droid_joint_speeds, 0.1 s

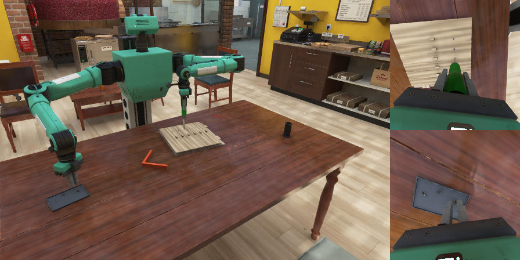R joints 80 72 -92 79 -91 77 -28, 578 -593 46, 0 0 -100, -59 81 0, 12. L joints 96 36 -92 135 95 -88 -16, 368 101 174, 0 0 -100, -91 42 0, 37. Torso joints 563. Base. Camera 1598 -678 747, -73 51 -45, 57 82 1

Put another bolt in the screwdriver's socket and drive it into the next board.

[0.00, 0.00, 0.00, 0.00, 0.00, 0.00, 0.00, 0.89, 0.00, 0.02, 0.00, -0.01, 0.00, 0.00, -0.03, 1.00, 0.000, 0.000, 0.000, 0.00]
